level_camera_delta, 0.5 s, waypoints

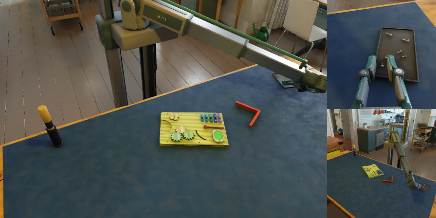R 711 839 1145, -25 54 81, 96 0 29, 22. Base. Camera 872, 0 67 74, 100 0 0

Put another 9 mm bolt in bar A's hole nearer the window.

R500502500501500500488
